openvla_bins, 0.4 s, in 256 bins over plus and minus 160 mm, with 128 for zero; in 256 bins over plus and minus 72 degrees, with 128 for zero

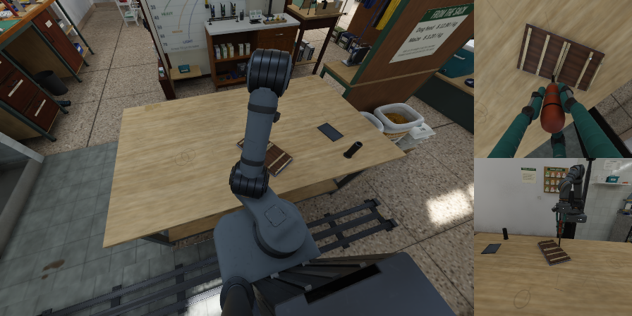R 117 -112 812, 0 56 83, 97 -21 15, 33. Base. Camera 797, 0 -56 -83

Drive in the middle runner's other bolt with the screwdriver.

128 128 129 128 128 128 0 128 128 128
